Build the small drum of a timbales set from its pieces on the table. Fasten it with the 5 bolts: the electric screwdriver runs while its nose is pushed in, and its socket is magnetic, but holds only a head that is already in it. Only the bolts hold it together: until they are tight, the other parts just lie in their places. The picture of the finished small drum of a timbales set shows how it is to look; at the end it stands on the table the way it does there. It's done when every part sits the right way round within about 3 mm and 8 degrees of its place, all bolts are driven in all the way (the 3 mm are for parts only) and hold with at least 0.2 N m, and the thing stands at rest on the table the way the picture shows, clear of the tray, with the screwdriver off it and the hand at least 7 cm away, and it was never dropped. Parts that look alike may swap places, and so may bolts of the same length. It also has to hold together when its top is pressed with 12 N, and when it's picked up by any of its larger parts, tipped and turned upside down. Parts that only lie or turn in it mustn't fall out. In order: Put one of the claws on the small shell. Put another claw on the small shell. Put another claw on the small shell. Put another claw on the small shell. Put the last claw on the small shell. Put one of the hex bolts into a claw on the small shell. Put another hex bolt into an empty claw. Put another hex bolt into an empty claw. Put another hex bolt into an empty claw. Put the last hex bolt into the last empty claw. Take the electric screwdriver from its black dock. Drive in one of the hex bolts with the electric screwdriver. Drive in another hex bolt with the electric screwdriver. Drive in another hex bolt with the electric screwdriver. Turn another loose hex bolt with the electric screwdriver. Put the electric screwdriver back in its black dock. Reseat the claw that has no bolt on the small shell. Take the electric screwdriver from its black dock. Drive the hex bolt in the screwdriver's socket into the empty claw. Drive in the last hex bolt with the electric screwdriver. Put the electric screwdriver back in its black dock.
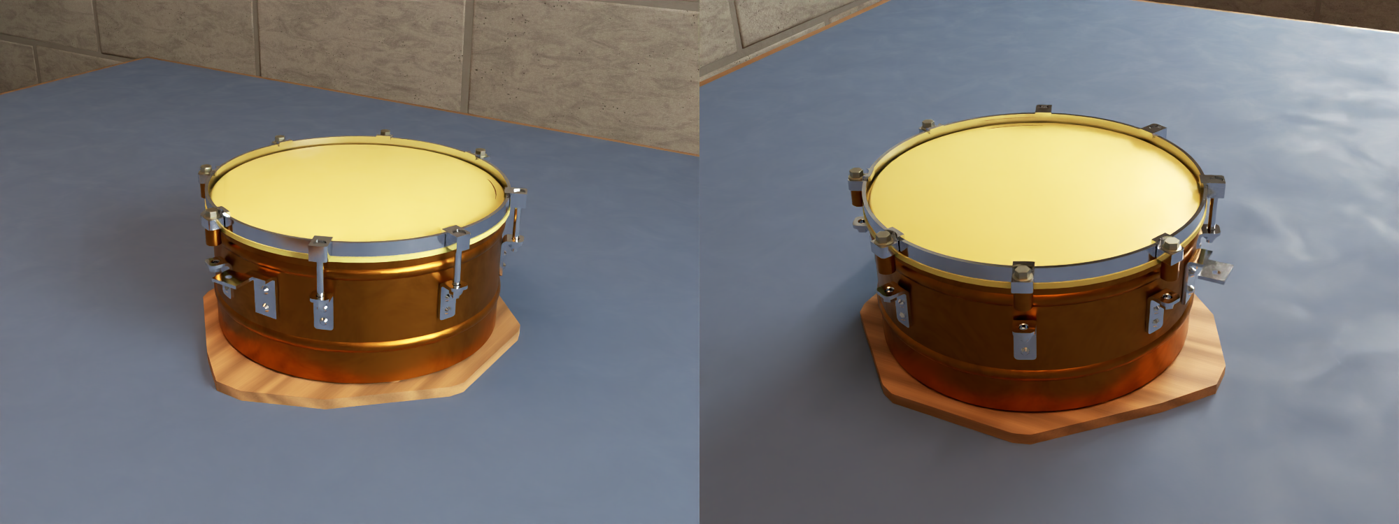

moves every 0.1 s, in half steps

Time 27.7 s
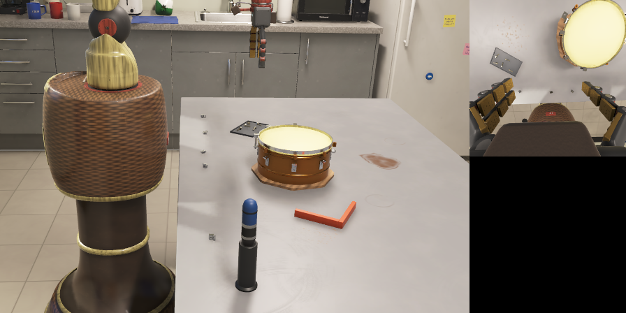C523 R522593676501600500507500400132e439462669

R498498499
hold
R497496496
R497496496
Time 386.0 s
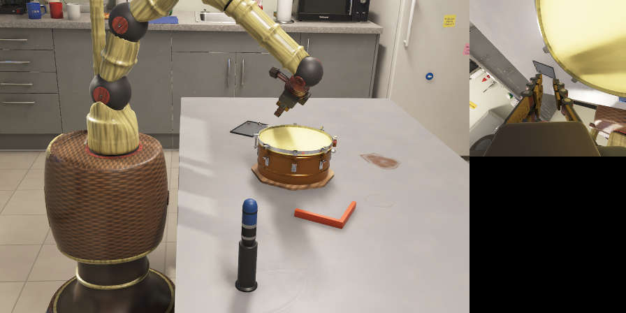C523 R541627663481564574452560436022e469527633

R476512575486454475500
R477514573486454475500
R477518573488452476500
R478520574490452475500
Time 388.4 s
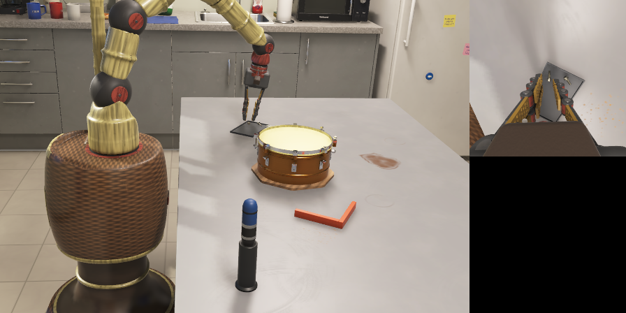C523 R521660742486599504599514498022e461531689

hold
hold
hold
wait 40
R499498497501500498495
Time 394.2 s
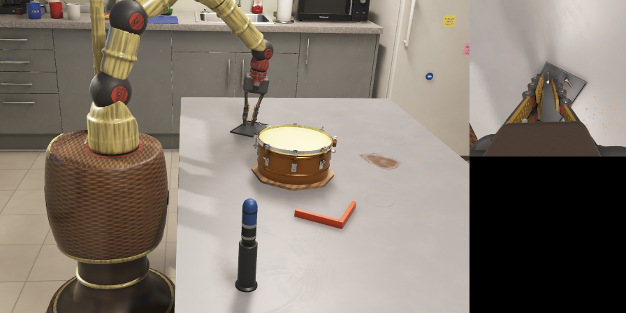C523 R521665742487599505599513498017e462533690

hold
hold
hold
hold
hold
hold
hold
hold
R499496497500500500493
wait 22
R496496498500500500494
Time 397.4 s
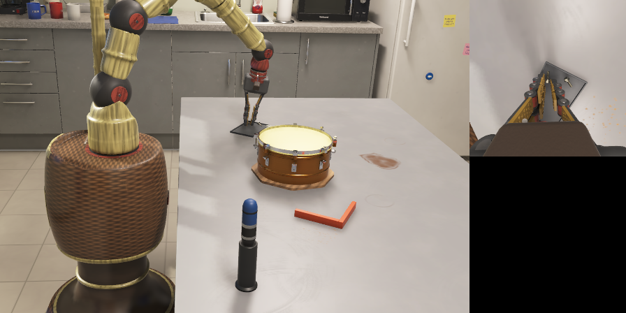C523 R521665742487599505599513498011e462533690

R498482495500500500494
R499464488500500500494
R503450468501508503500
R505448446504520506500
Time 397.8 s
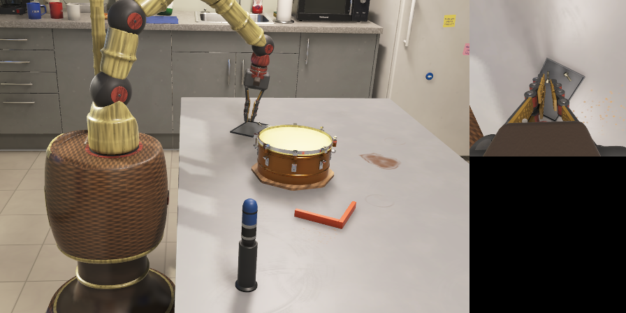C523 R521659739487599505599514496011e460529687

R506450434504534513500
R506454429506546519500
R506458431507554521500
R507460432507556521500
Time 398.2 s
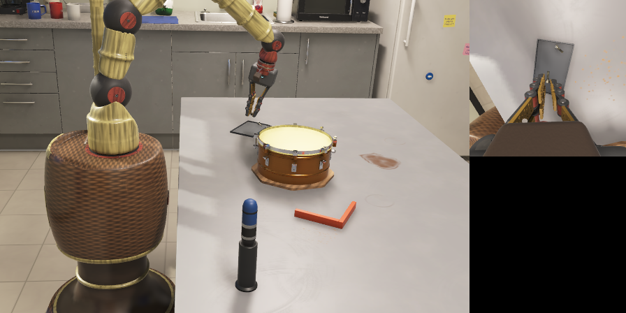C523 R523649724478596516590526466011e460525676

R510462431507556521500
R511468429509556522500
R511468429509556522500
R508468430509556522500
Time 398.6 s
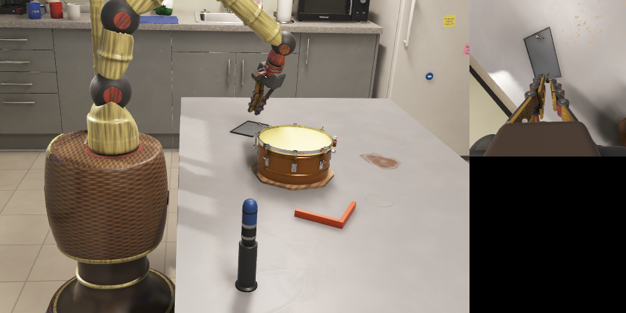C523 R525642709473590533563542435011e460522664

R507468432511558523500
R510470431511558523500
R510472427510556525500
R510476427512556524500
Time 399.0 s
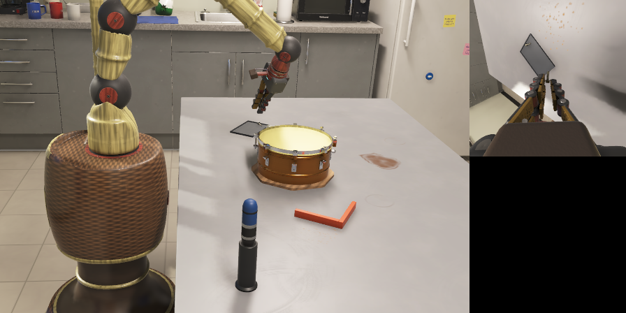C523 R527637694476582551522556420011e459520654

R512474428514556525500
R513474426515556523500
R513474426515556523500
R510478427515556523500
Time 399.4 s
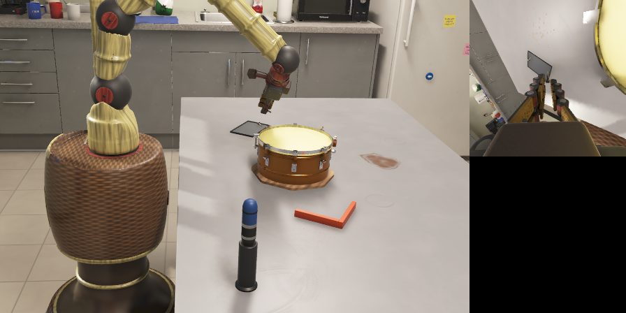C523 R530631678488572569477565428011e456519643

R511480429517554524500
R512482432520554523500
R512482432520556523500
R510482431520556523500
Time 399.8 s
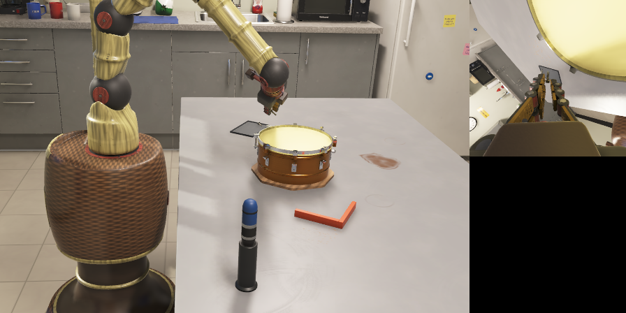C523 R533628663507560579440566455011e453519635

R509482428522554522500
R511484425523554521500
R513486426524556519500
R513488430527556518500
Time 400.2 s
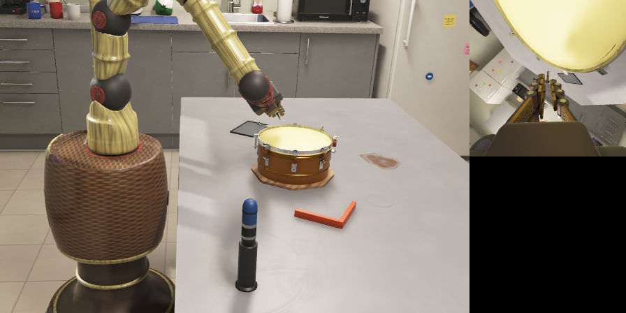C523 R536625647532549581419559496011e449519628

R512490432528554516500
R511490429529554517500
R512494428530556515500
R512498428531556513500
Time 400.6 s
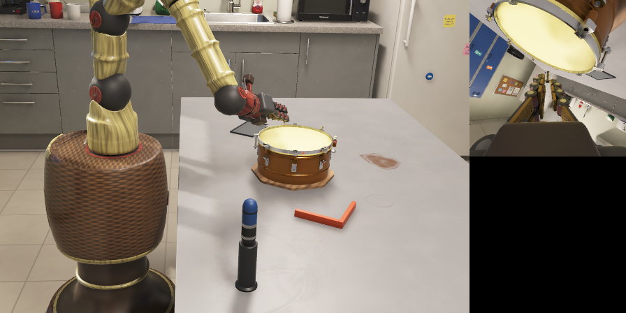C523 R539623631559537572421544542011e445519623

R512500428532554512500
R512502428533554510500
R511508429532554507500
R510514431533554505500
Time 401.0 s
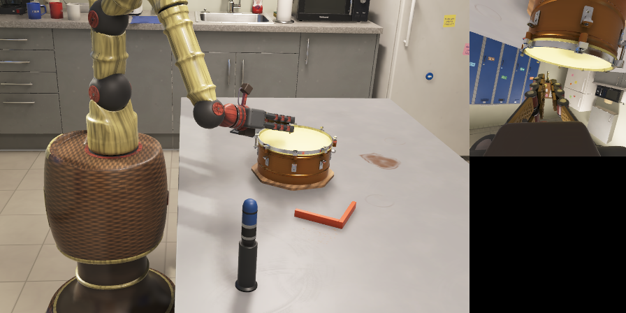C523 R542624615581527552442523579011e442520619

R510518440530546504500
R511524452521536502500
R508526471511522501500
R505524487
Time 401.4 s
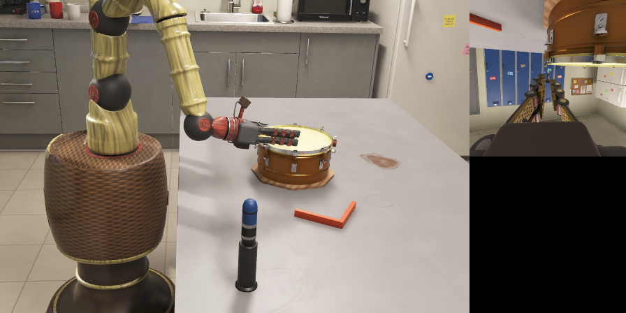C523 R544630604592521533465507594011e445524615

R502514496
hold
hold
hold
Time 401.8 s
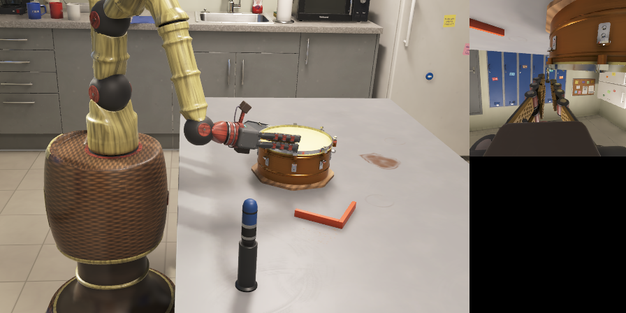C523 R545632603592521532466507594011e446525614

hold
hold
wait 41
R497498505498500499500
R498502508495498497500
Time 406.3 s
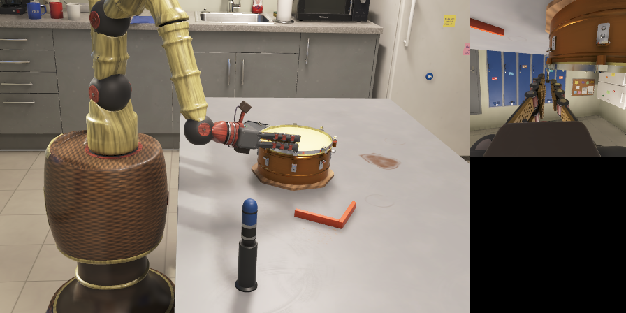C523 R545632604592521532466508594011e446525614

R498502508495498497500
R498500504
hold
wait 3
R499500502
